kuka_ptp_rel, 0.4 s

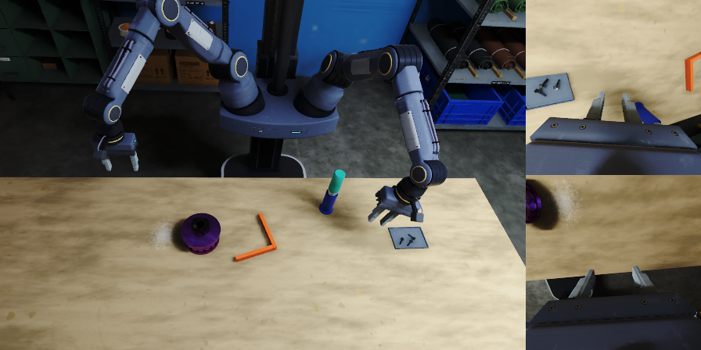R joints 34 27 -1 80 -18 62 -28, 435 -517 152, 0 0 -100, 0 -100 0, 68. L joints -2 51 -22 64 15 65 -28, 602 253 113, 2 -28 -96, -16 -95 27, 32. Torso joints 480. Base. Camera 1146 -197 987, -63 10 -77, 5 100 8

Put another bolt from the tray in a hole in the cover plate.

L: PTP_REL {A1 4.65, A2 2.31, A3 -1.21, A4 -4.23, A5 -10.40, A6 -1.15, A7 -17.91}
